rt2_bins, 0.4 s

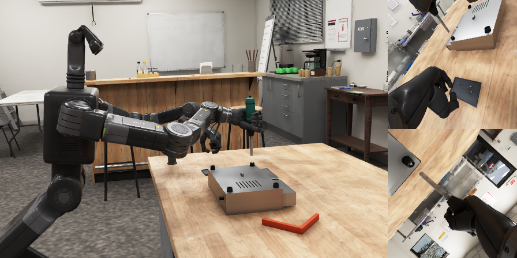R 725 -59 1005, 63 -77 -9, 75 63 -20, 0, tips 37 64 103, 19 34 73, 5 33 74, -9 28 71, -20 27 70. L 573 218 840, 0 -1 -100, -74 67 -1, 4, tips 18 -33 106, 18 -61 108, 6 -43 74, -10 -40 66, -21 -39 60. Base. Camera 179 -1571 1303, 17 97 -19, 98 -18 -4

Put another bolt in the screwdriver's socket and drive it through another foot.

0 128 128 128 128 128 128 255 128 128 128 128 128 128 128 128 128 128 128 128 128 128 128 126 125 119 118 138 128 255 128 124 127 128 132 126 128 128 126 128 128 127 128 127 126 128 128 128
